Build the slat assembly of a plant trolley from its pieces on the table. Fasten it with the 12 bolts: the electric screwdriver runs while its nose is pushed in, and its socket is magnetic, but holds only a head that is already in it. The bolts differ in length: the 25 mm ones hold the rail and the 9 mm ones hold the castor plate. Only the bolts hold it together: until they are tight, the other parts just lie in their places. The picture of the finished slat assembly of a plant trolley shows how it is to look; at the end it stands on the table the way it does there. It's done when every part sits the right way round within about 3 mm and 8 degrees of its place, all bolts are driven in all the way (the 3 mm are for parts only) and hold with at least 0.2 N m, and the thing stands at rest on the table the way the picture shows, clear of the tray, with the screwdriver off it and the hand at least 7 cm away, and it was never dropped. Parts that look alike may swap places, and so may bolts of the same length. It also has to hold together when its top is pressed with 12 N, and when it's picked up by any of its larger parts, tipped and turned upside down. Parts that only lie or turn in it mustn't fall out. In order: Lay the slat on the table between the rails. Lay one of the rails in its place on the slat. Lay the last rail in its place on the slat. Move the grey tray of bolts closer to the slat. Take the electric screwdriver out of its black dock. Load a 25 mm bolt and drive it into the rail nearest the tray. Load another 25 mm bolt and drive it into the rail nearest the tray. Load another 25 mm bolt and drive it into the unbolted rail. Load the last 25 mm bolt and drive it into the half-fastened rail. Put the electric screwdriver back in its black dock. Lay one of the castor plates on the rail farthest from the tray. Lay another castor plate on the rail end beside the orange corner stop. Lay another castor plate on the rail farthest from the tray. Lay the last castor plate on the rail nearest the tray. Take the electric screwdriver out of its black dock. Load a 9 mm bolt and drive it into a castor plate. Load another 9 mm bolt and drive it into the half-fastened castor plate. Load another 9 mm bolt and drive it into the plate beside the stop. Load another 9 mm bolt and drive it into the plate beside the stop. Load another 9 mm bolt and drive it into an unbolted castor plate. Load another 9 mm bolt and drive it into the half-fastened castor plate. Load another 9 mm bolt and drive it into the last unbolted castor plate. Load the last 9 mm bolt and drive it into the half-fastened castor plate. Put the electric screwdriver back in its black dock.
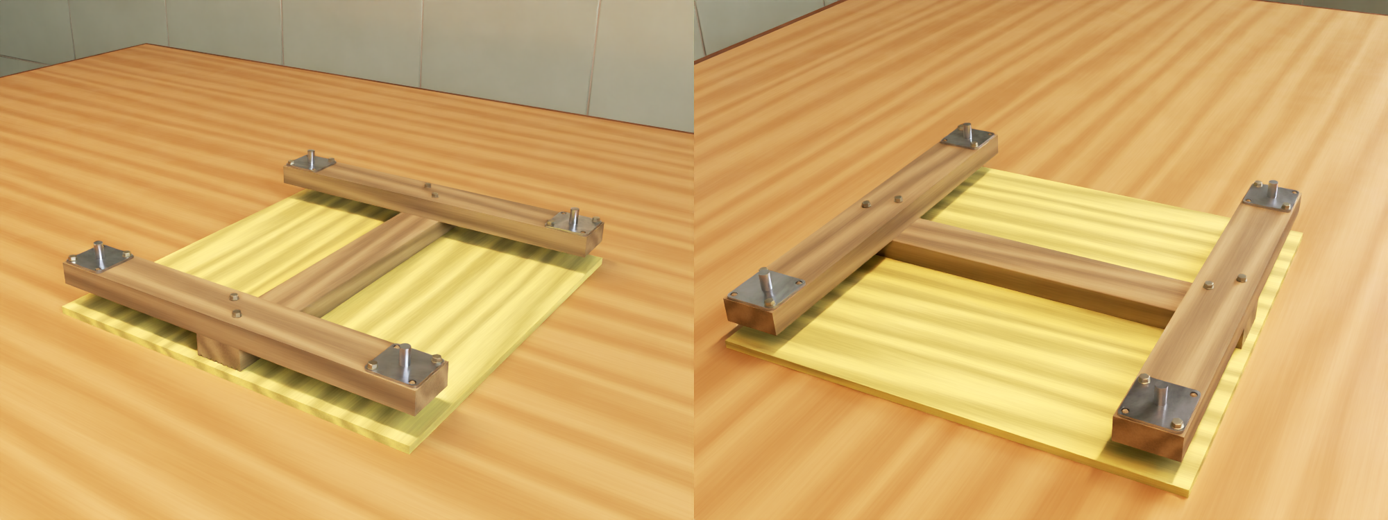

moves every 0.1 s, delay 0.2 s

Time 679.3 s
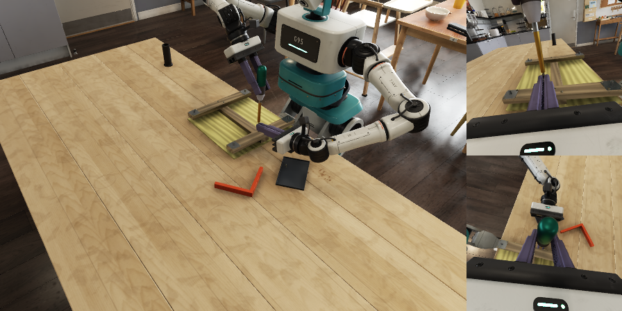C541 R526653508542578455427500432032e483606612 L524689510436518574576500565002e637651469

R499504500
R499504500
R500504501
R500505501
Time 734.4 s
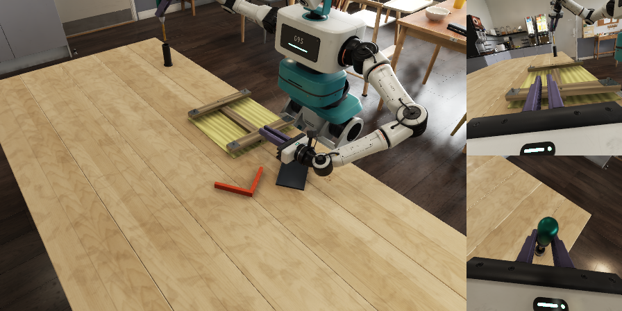C541 R410646683443578524539500592032e499639701 L527690506434503575575500566013e638656470

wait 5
R501502499
R501507499
R500513500
R500518501
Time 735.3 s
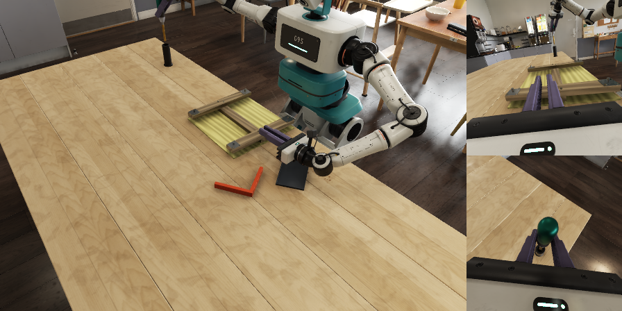C541 R410647682442578524539500592032e499639701 L527690506434503575575500566013e638656470

R501523501
R501527501
R501531501
R501531501
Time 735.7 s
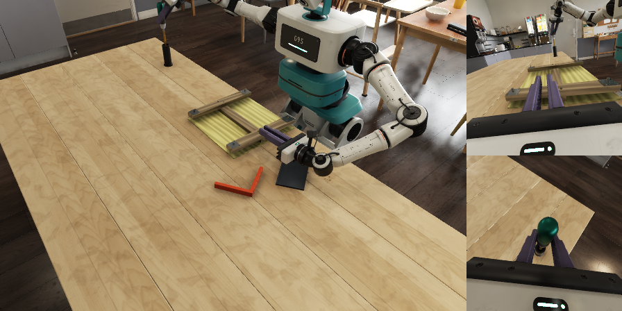C541 R410658683442578524539500592032e502644703 L527690506434503575575500566013e638656470

R501526499
R502521498500499500500e506510503
R501517499
R500515500
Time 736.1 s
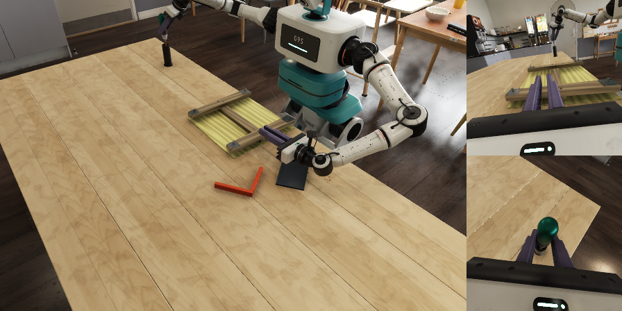C541 R411670683442578524538500592032e506649705 L527690506434503575575500566013e638657470

R500512500
R500510500
R500507499
R501506500
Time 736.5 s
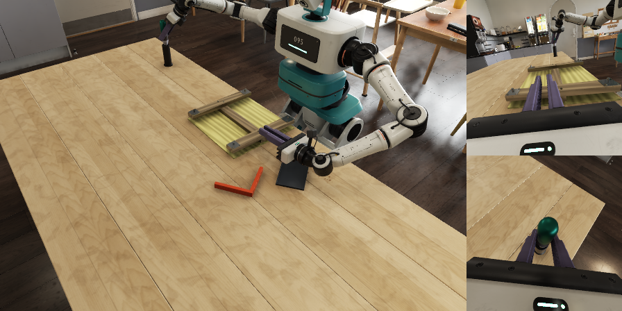C541 R411676683442578524538500592032e508650706 L527690506434503575575501566013e638657470

R501504500
R501503501
hold
hold
